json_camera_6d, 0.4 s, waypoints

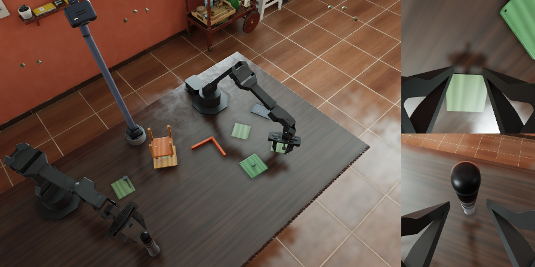R -232 380 1114, 57 69 44, -50 72 -48, 56. L 401 88 1484, 0 65 76, -97 -19 17, 43. Camera 1317, -3 -57 -82
{"right": {"position": [-0.232, 0.380, 1.114], "rotation": [0.648, -0.055, -0.759, -0.500, 0.721, -0.479], "gripper": 0.056}, "left": {"position": [0.401, 0.088, 1.484], "rotation": [-0.257, 0.734, -0.629, -0.967, -0.194, 0.168], "gripper": 0.043}}

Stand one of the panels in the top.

{"right": {"position": [-0.232, 0.380, 1.114], "rotation": [0.647, -0.054, -0.761, -0.502, 0.720, -0.478], "gripper": 0.056}, "left": {"position": [0.401, 0.103, 1.505], "rotation": [-0.263, 0.734, -0.626, -0.965, -0.199, 0.171], "gripper": 0.043}}
